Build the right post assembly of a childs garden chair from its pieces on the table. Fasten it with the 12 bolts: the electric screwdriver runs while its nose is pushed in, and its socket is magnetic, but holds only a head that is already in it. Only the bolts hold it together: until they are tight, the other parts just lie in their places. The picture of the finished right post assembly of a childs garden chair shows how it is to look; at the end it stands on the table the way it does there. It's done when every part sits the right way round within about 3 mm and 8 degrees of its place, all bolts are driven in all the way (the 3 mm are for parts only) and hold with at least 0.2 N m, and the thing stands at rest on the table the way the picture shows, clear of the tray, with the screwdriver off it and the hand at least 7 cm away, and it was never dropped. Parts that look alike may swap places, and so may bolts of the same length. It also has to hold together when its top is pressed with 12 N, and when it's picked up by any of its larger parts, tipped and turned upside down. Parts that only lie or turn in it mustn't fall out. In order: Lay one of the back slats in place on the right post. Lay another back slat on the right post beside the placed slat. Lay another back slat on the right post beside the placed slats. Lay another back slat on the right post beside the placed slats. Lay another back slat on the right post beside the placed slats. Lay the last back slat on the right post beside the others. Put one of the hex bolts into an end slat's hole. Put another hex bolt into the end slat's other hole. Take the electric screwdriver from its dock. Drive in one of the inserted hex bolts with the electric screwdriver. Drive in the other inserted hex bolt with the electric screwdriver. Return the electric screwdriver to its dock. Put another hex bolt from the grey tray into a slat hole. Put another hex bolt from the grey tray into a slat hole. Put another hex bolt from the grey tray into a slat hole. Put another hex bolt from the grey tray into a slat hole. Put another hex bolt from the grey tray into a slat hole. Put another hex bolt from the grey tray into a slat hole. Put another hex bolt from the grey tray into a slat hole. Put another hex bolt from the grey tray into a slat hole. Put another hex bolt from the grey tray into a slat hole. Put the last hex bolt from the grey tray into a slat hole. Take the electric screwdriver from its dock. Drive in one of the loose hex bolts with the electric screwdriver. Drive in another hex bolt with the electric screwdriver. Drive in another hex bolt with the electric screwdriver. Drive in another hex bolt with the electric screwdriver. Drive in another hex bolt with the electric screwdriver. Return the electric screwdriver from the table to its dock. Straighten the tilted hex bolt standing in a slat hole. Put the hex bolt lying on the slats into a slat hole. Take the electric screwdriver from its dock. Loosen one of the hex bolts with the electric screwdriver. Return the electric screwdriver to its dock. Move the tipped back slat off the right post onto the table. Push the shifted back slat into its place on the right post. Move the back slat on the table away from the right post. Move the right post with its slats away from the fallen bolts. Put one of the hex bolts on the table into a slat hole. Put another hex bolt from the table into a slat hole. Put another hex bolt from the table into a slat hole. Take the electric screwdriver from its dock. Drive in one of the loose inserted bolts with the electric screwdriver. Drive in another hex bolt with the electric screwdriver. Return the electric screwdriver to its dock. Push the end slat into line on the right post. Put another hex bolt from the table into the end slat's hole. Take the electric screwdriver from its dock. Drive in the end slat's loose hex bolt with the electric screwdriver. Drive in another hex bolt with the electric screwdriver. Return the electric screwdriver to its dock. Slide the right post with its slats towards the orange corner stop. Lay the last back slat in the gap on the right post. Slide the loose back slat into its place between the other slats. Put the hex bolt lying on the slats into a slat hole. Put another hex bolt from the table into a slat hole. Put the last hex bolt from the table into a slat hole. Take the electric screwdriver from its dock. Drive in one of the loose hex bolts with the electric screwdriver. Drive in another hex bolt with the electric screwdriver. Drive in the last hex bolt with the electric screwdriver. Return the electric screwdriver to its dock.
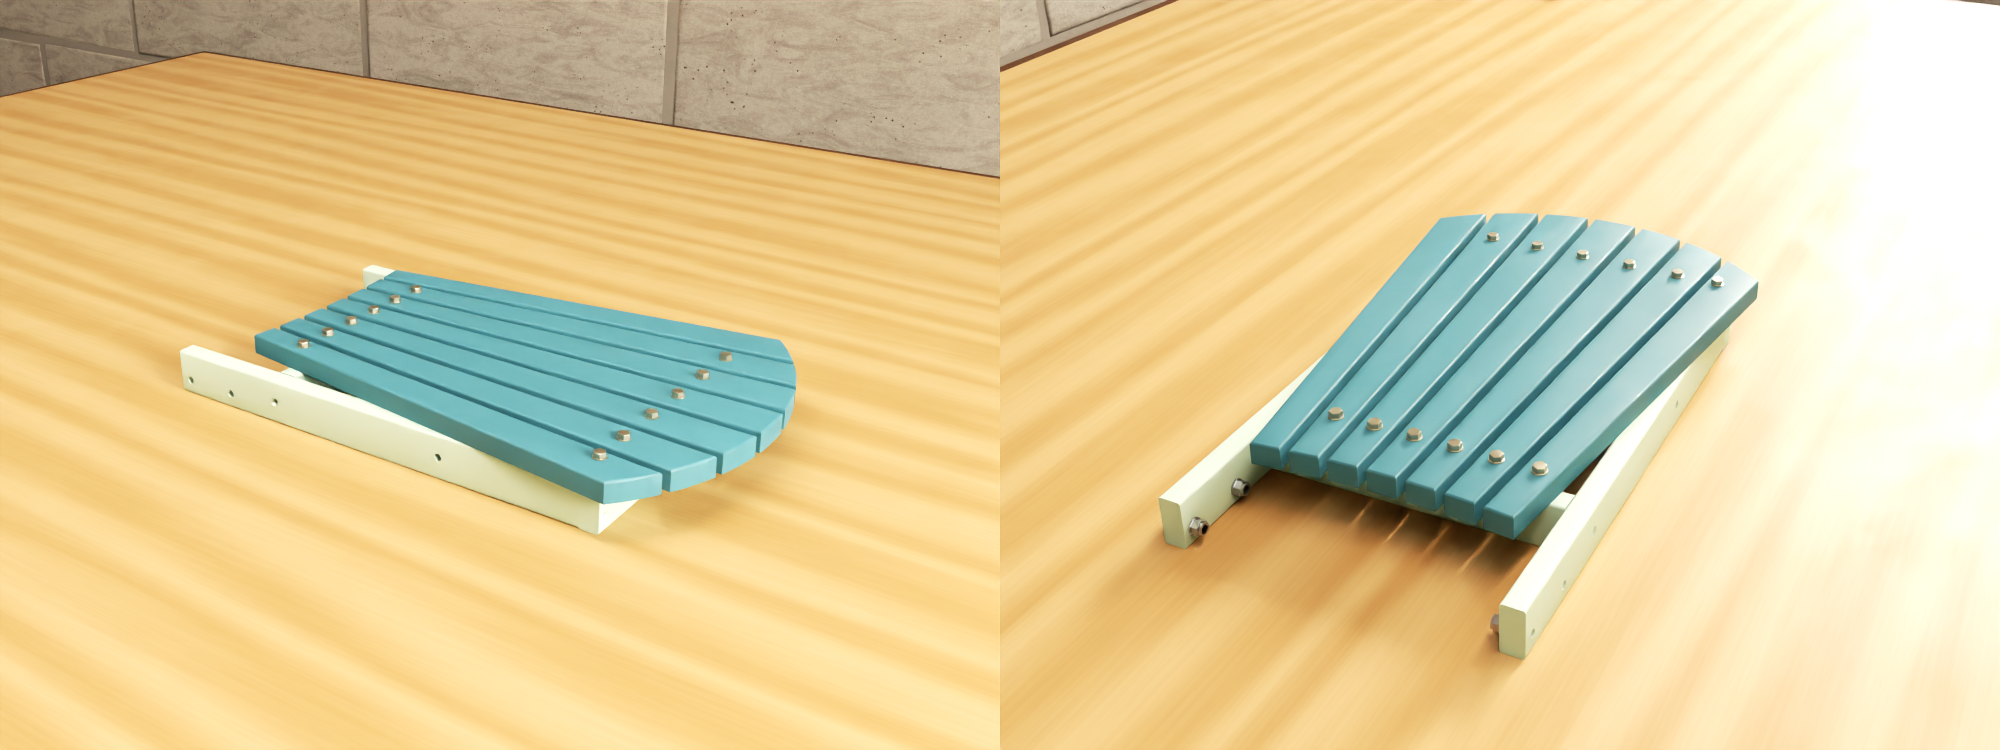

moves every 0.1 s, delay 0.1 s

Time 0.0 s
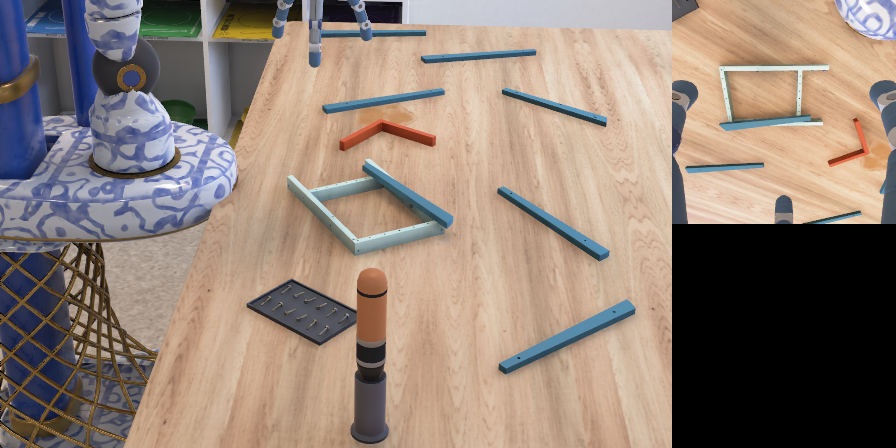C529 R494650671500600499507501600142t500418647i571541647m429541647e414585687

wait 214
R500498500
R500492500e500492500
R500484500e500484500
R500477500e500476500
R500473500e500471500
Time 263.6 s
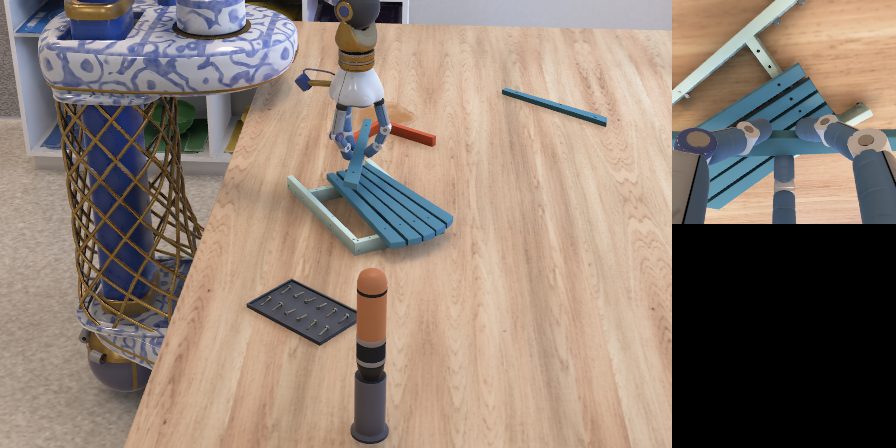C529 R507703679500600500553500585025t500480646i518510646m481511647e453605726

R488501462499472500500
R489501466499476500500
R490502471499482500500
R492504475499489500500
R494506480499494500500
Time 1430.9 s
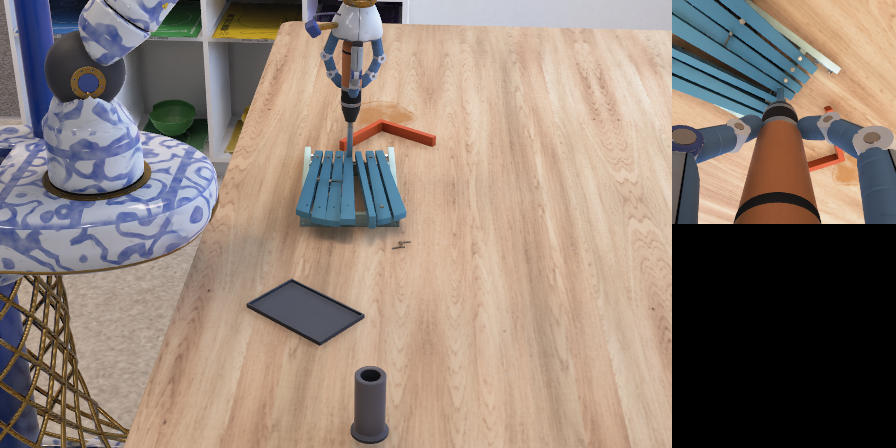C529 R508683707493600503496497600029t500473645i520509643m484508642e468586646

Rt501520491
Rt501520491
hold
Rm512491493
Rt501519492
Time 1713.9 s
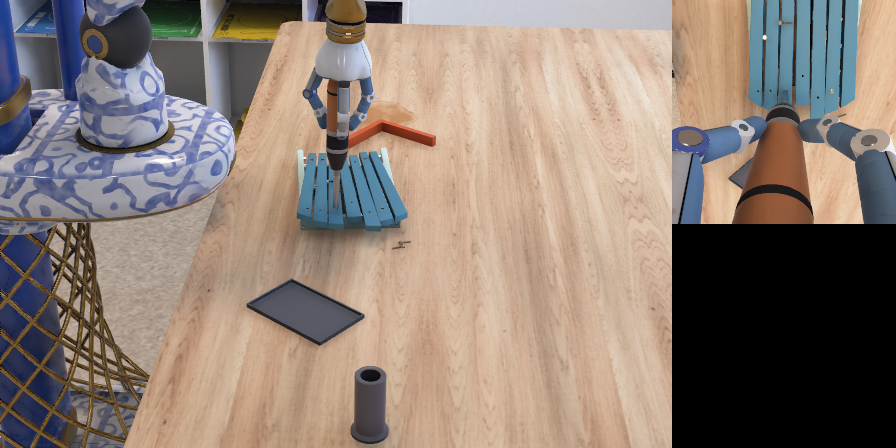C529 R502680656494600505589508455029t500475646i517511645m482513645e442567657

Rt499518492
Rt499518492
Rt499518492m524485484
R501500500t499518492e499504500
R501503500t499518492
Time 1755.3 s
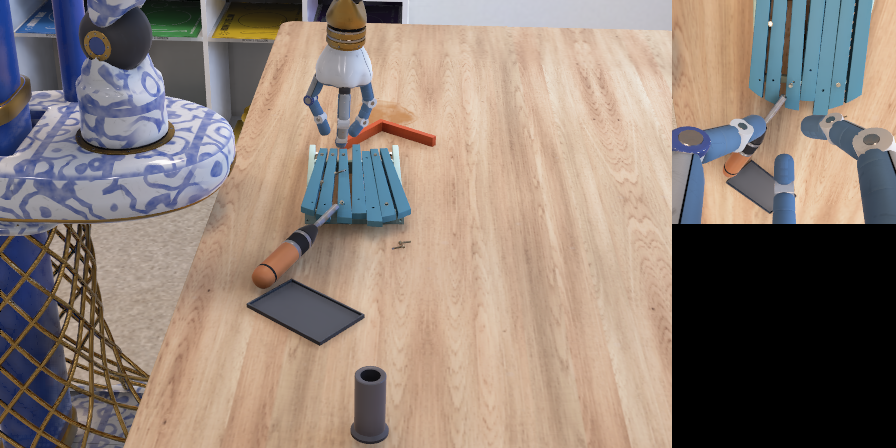C529 R502683656494600505589508455039t500472647i523513647m477514647e443568658

Rt500485500i514508500m487508500
Rt500491500
hold
hold
hold
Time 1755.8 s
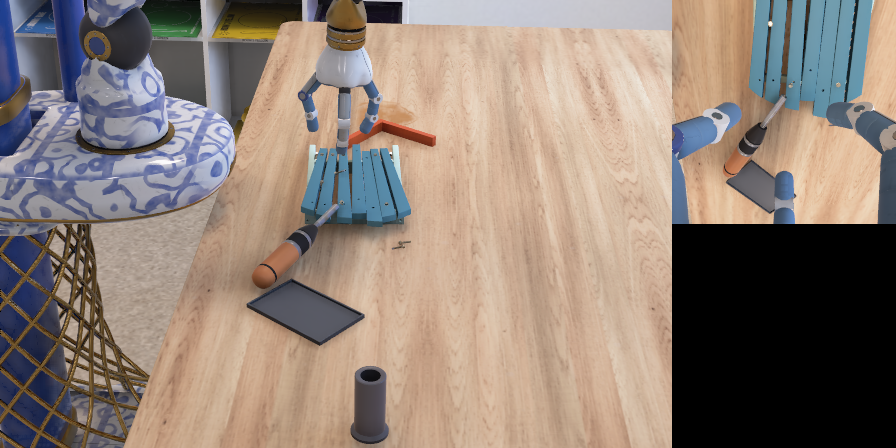C529 R502683656494600505589508455079t500452647i542524647m459524647e443568658

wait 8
B499498500
B496494500
B491489500
B487483500
B483478500
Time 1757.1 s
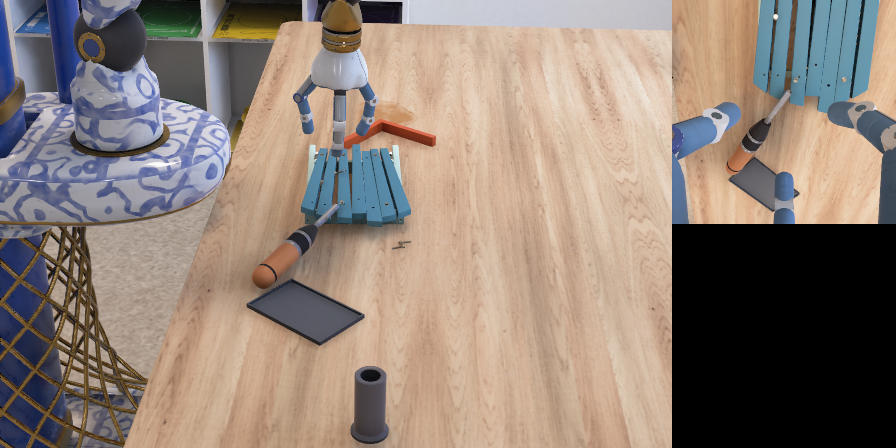C529 R500683653494600505589508455079t500452647i542524647m459524647e441568655

B480473500
B477469500
B474466500
B471463500
B469460500
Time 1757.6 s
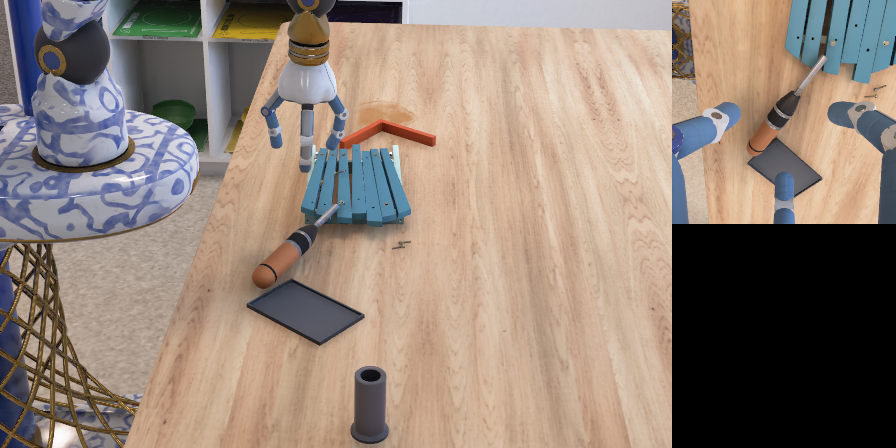C529 R485683636494600505589508455079t500452647i542524647m459524647e426568638

B468458500
B468457499
B468457499
B469458500
B469460500
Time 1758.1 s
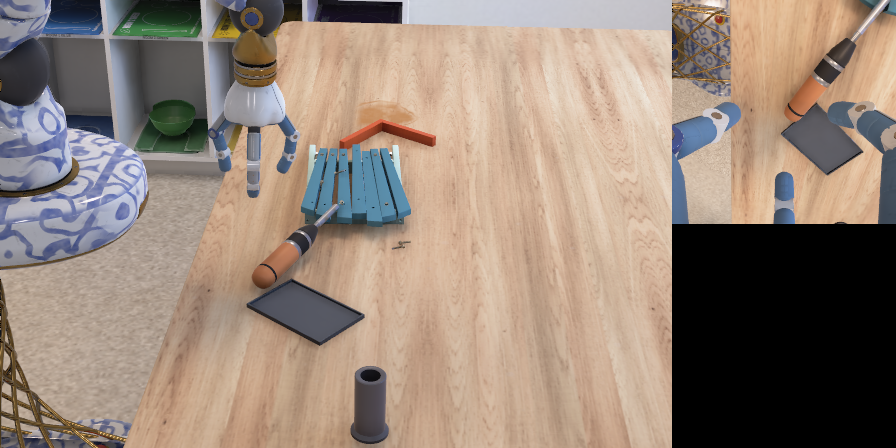C529 R469683617494600505589508454079t500452647i542524647m459524647e412568621

B471462500
B473465500
B477469500
B479473500
B483477500
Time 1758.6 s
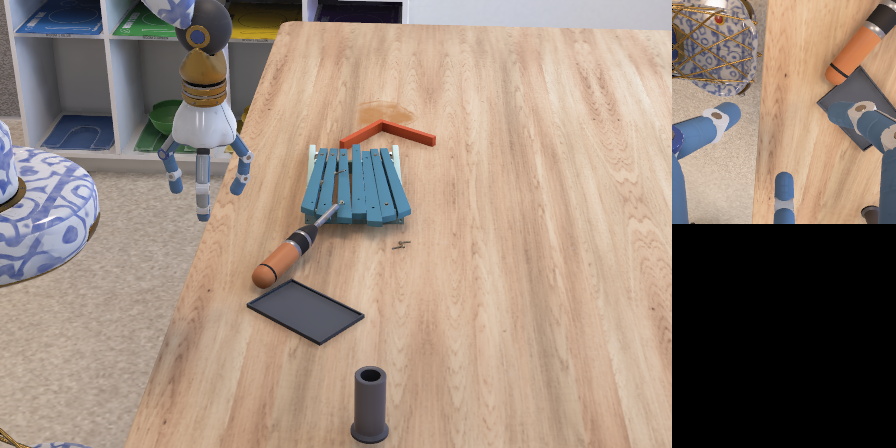C529 R452683599494600505589508454079t500452647i542524647m459524647e394568601

B487482500
B491488500
B495494500
hold
hold
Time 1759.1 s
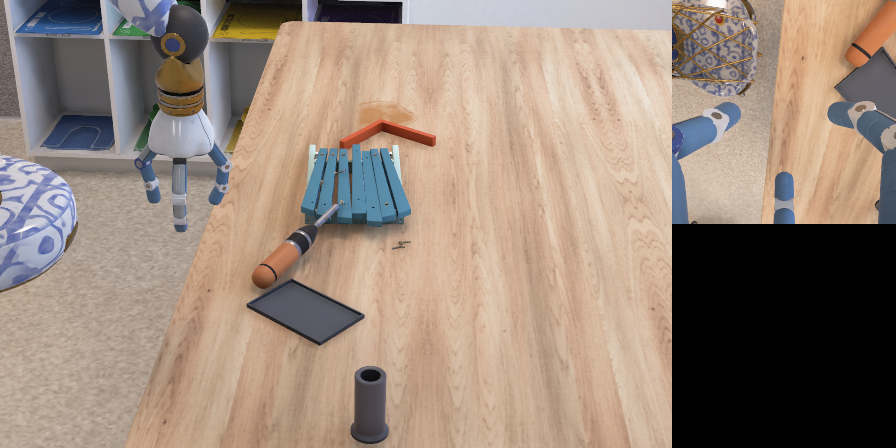C529 R448683594494600505589508455079t500452647i542524647m459524647e389568596

hold
hold
hold
hold
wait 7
R500500500500498500500
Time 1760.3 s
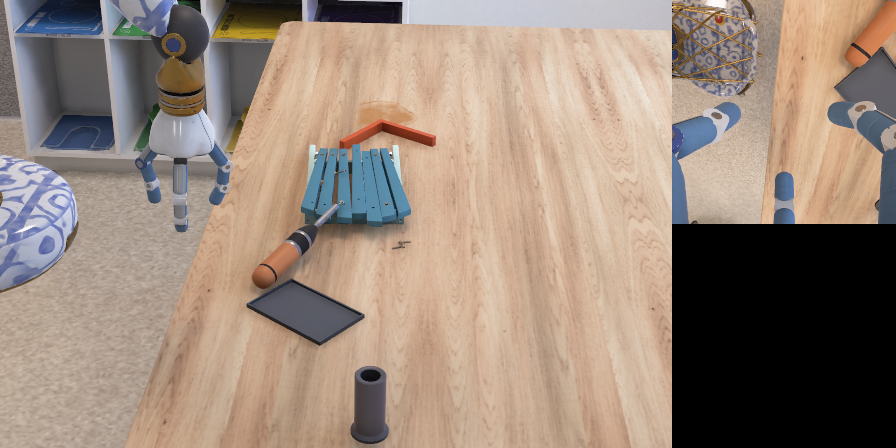C529 R448683594494600505589508454079t500452647i542524647m459524647e389568596

R504501504501487499500
R509502508502474498500
R512503510502466497500
R512503510501464496500
R511503510501464496500
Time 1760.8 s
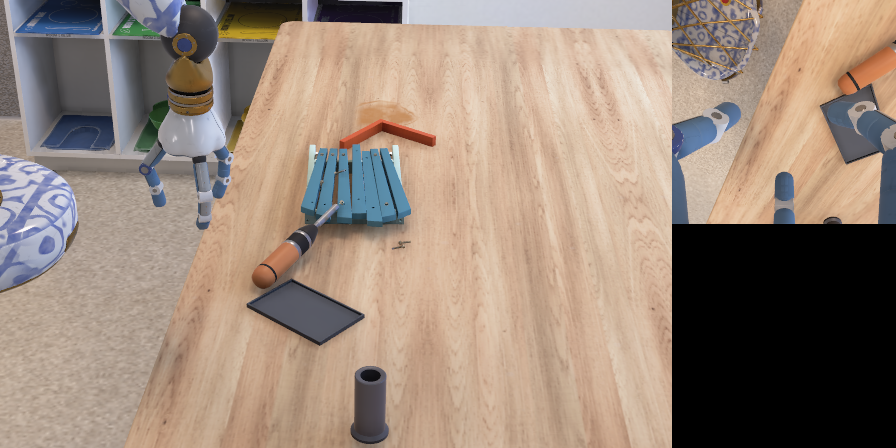C529 R452684598495600505600505498079t500452647i542524647m459524647e392569595

R512503510502464496500
R513503510502464497500
R512504510501464497500
R512503510501464496500
R512503510501464496500
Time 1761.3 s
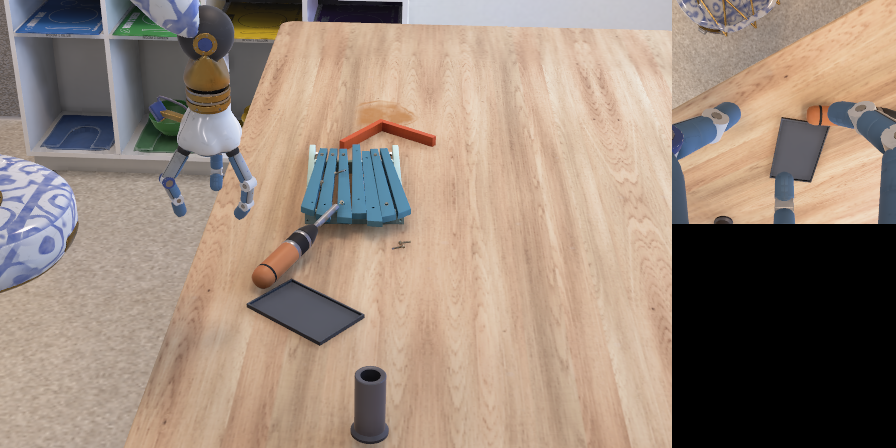C529 R458686604497600506581499559079t500452647i542524647m459524647e397572592

R512503509501464496500
R512504510501464496500
R511503510500465496500
R511503511500464496500
R512503511500464496500
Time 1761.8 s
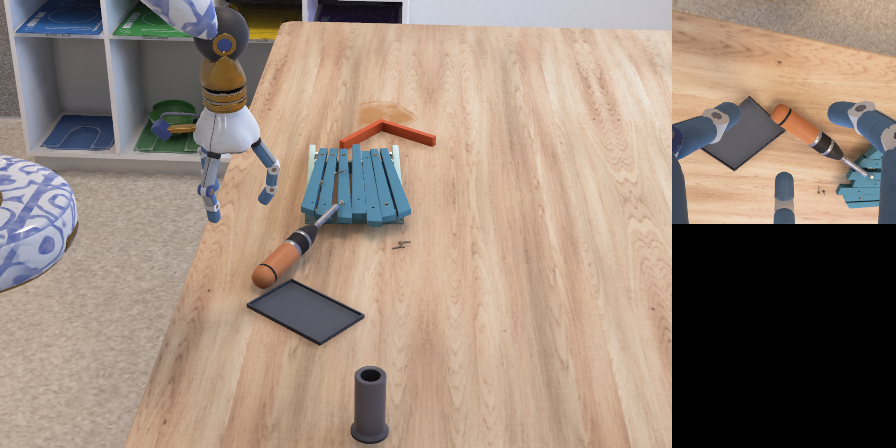C529 R464688610500600506528494596079t500452647i542524647m459524647e402575589

R512504510500464496500
R512504509500464496500e510510488
R511503509500465496500
R511504510499465496500
R511504510499465495500
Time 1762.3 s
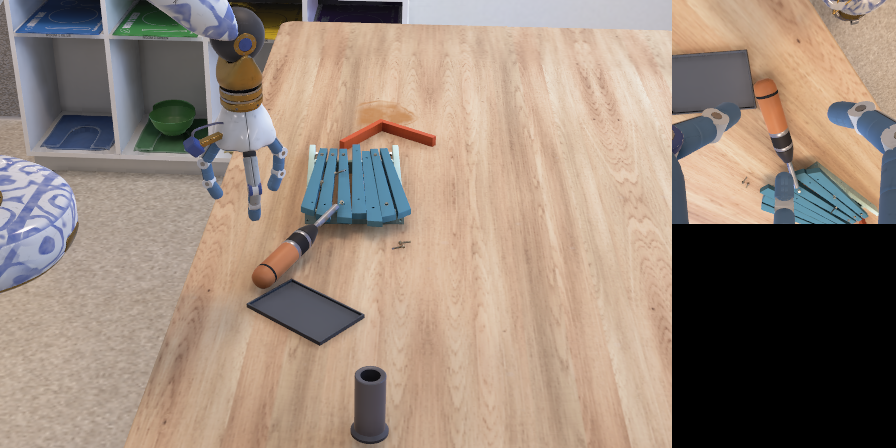C529 R469689614502600507470494595079t500452647i542524647m459524647e406579584

R512505510499464495500
R512505509499465496500
R512507511499467496500
R512509511499472497500
R512513511500483498500
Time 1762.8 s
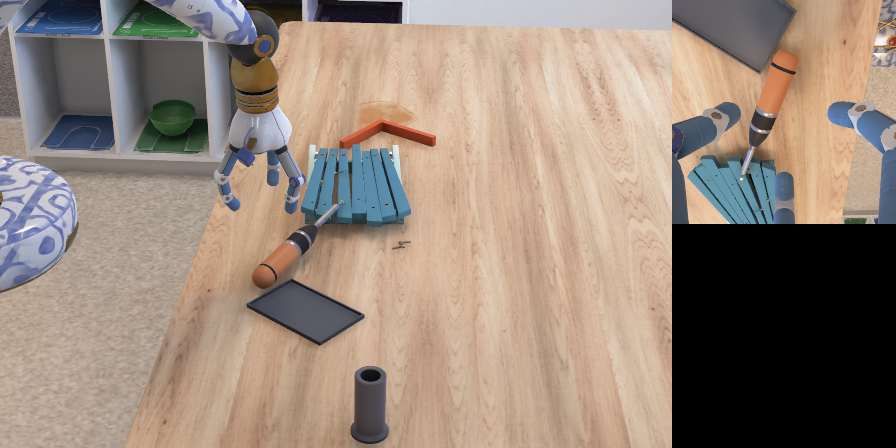C529 R475692620505600508419499559079t500452647i542524647m459524647e413585581

R512517510
R509518508
R506515505
R502509502
hold
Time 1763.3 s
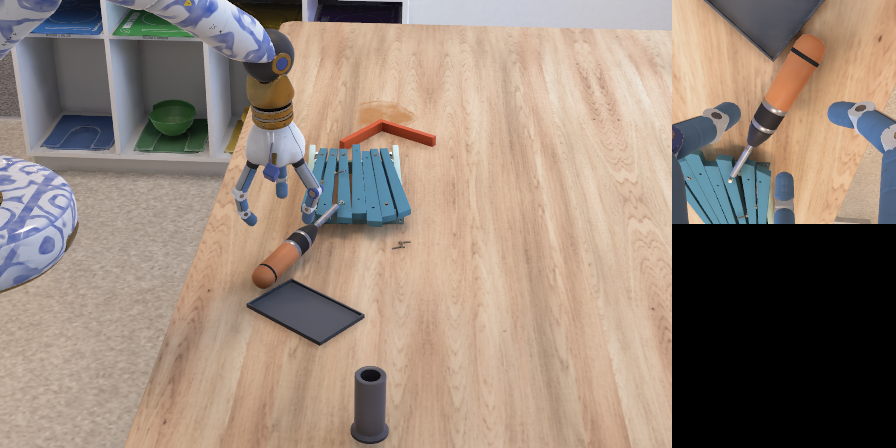C529 R479701625505600508414500551079t500452647i542524647m459524647e421593582

hold
R500500500
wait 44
R500504501500500499500t500501500i499500500m501499500
R500514503501500499500t500506499i493496499m507496499
R500522504501500499500t500513498i484491497m516491497
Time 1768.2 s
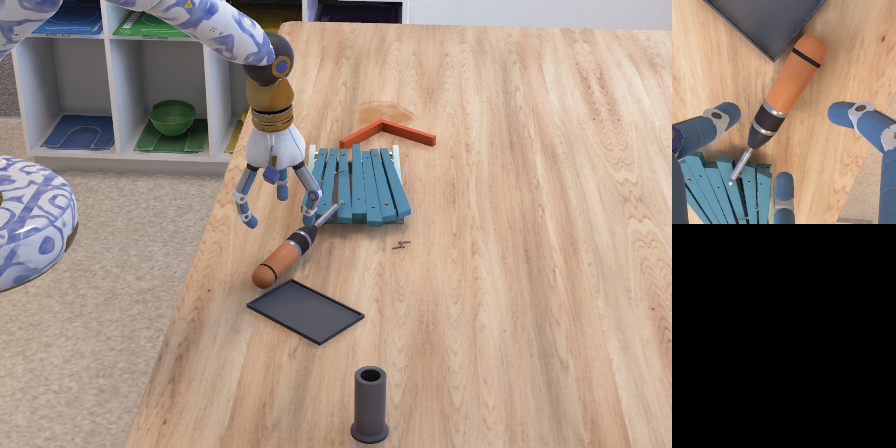C529 R479702625506599508414501551078t500453647i541524647m460524647e422594582

R500524504501501499500t500519496i476486494m523486493
R500521503t500496501i504502501m495502501
R501518502t500490502
R501512501
R500506500
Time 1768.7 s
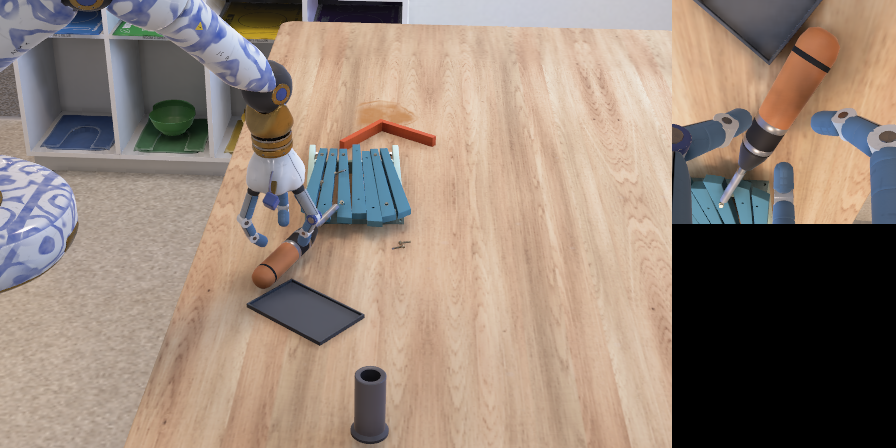C529 R480713627506599510415500552067t500457646i535520646m465520647e426599584

hold
hold
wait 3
R500501500
R501503500
R501503500
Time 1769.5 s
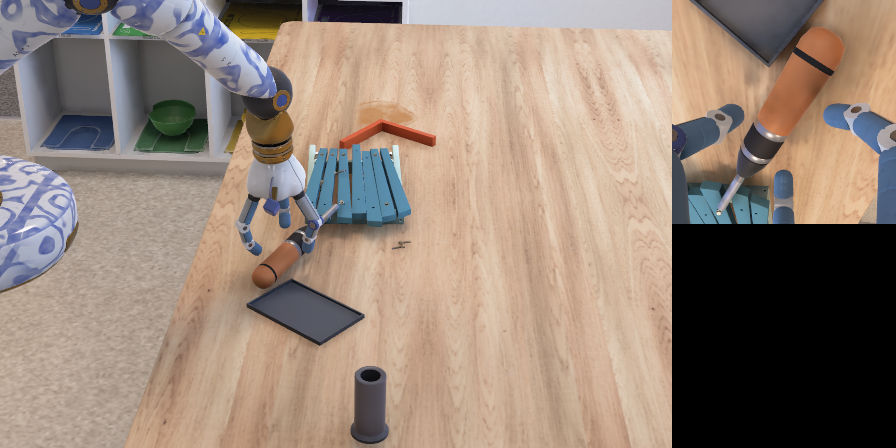C529 R480715626507599510415501552073t500455647i539522647m461522647e427599584

R500503500
hold
R500502501
R500502501
R500503500
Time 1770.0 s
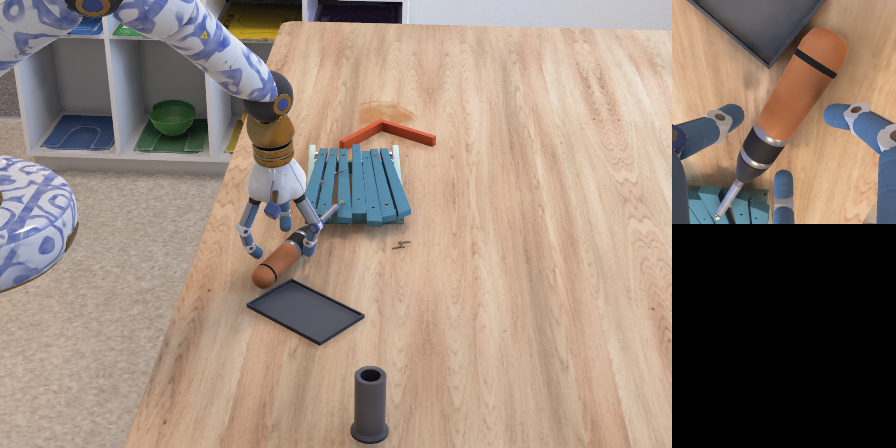C529 R480716627507599510415501552073t500455647i539522647m461522647e427600584

R500502500
R500502500
R500502500
R500502500
R501502500
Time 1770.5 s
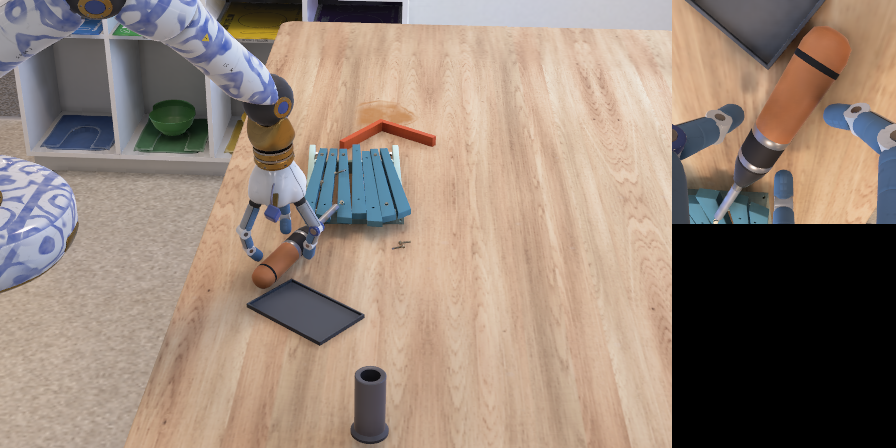C529 R480717627507599510415501552073t500455647i539522647m461522647e428601584

R501502500
R500502500
R500502500
R500502501
R500502501
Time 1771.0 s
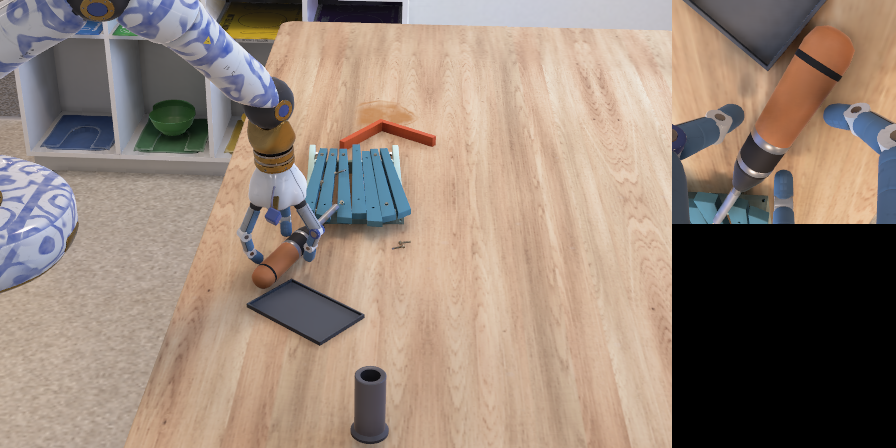C529 R480718627507599510415501552073t500455647i539522647m461522647e428601584

R500502500
R500502500
hold
hold
R500500500
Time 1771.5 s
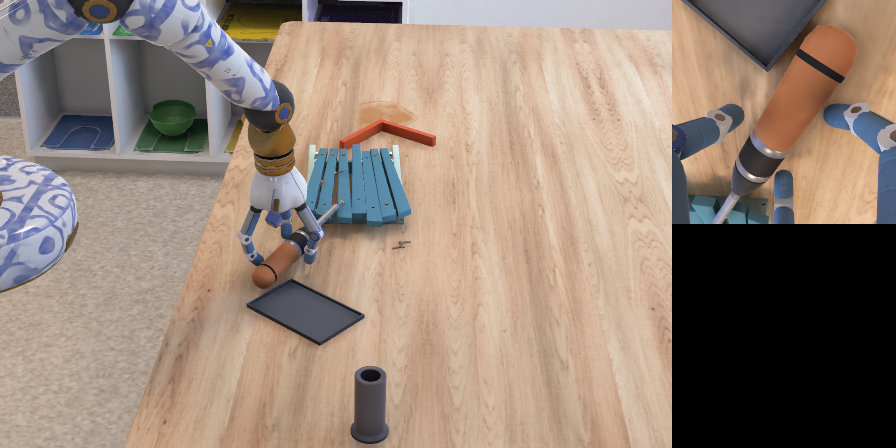C529 R480719627507599510415501552073t500455647i539522647m461522647e429602585

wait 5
Rt500502500i498499500m502499500
Rt500508500i493496500m507496500
Rt500512500i490494500m511494500
Rt500512500i489494500m511494500
Rt500512500i489494500m511494500
R499500500t500501500
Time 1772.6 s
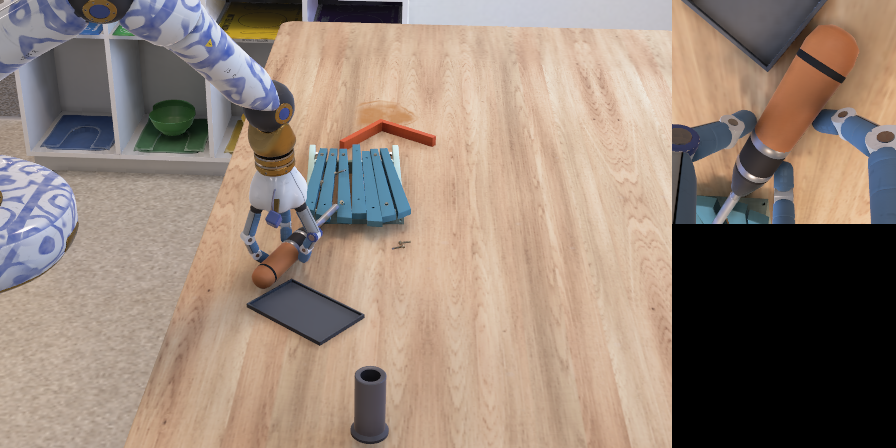C529 R480719627507599510415501552050t500467647i529517647m472516647e429602585

Rt500508497i491495496m510494496
Rt500517492i482489490m519488489
Rt500525489i475485484m526484483
Ri480485488m522484487
Rt500527489i485484491m516483490
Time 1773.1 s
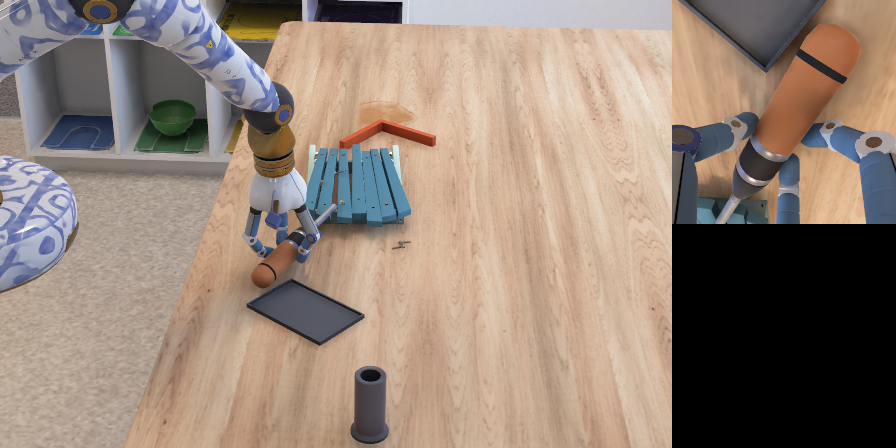C529 R480720627507599510415501552030t500469646i513514641m487514642e429602585

R500497500i491485494m509484494
Rt500526489i491484493m508483493
Ri491483493m508482492
hold
Ri492482493m508482492
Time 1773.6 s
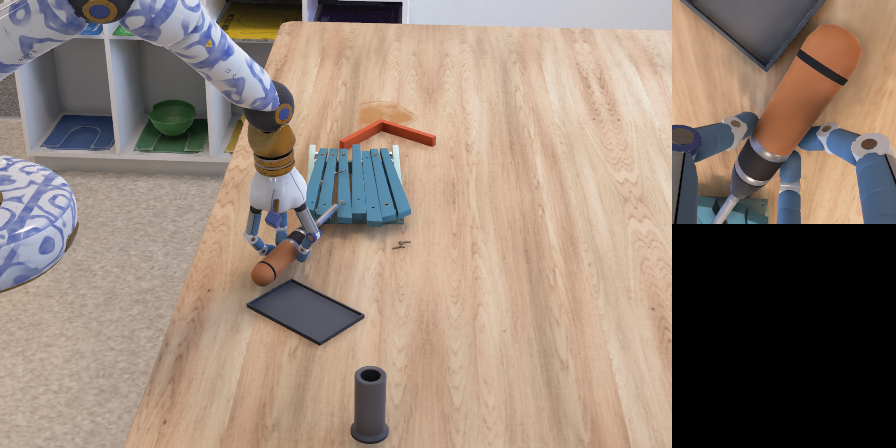C529 R480720627506599510415501552029t500468646i512513642m488513642e429602585

Ri487486490m514485489
hold
hold
R500497500
R500493500
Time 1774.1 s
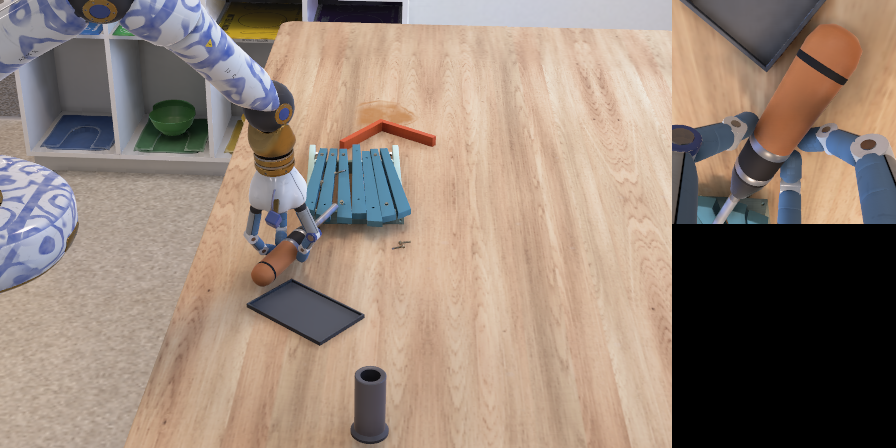C529 R480719627506599510415501552028t500469646i511514642m489514642e429602585

R500489499m513485490
R500487499
R500487500
R499487501
R499488500
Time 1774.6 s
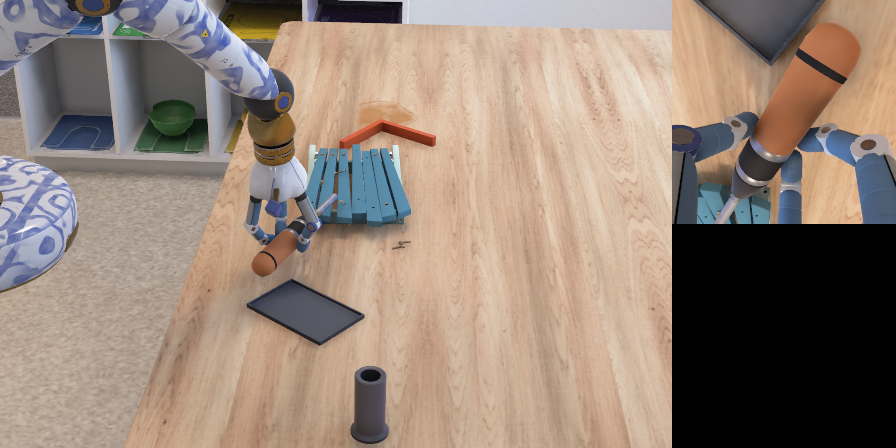C529 R480714627507599510415501552028t500469646i511513641m490514642e427599584

R499492500
R500496500
hold
hold
Rm512484490
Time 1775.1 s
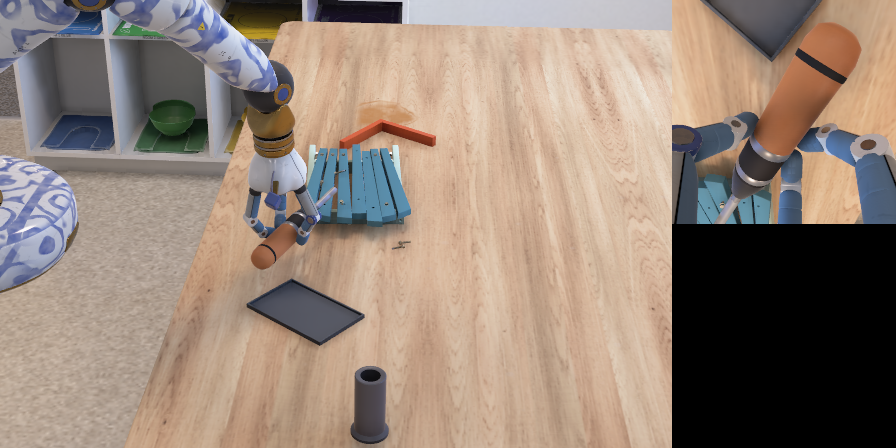C529 R480712627507599510415501552028t500469646i511513641m490514642e426598584

hold
R500495499
R501488497
R503480494
R505472492
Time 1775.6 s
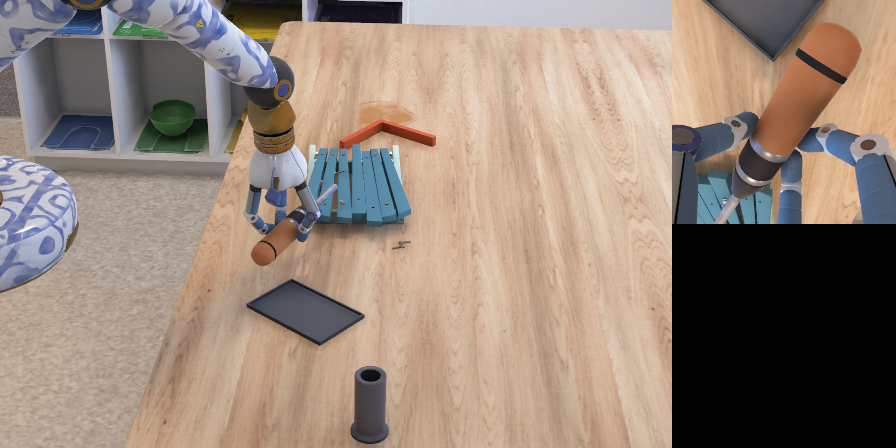C529 R481708626507599510415501552028t500469646i511513641m490514642e424596583

R506466489
R507462488
R506461485
R504463481i489486492m511484491
R502469481501506501500
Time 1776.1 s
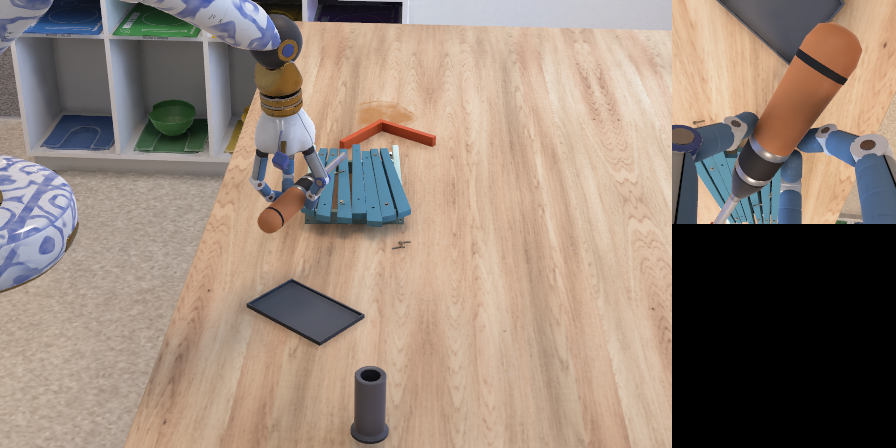C529 R484692620507599510415501552027t500469646i510513641m490514642e418591580

R501476484501517502500
R500483486501526503500
R499485487501529503500
R499486486501529503500m511483491e493493502
R498486486501529503500
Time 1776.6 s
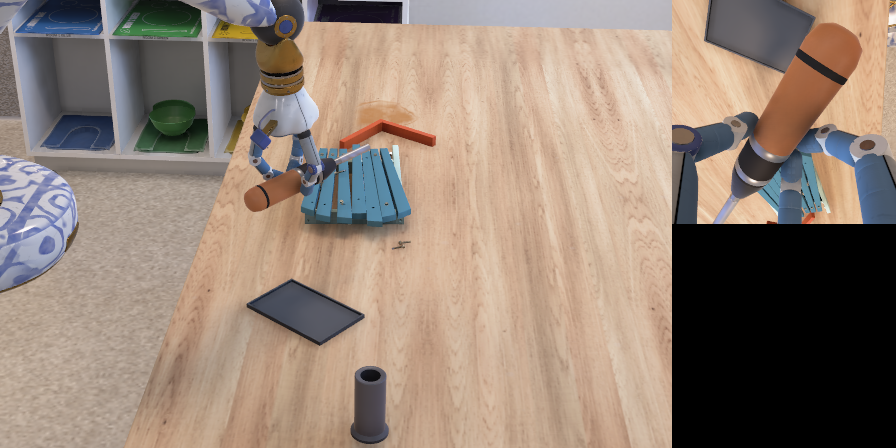C529 R485681611506599509443496582027t500469646i510513641m490513642e411585580

R498487485501529503500
R497488485501529503500
R496489485501529503500i490485492
R496489484501529503500
R497489484501529503500
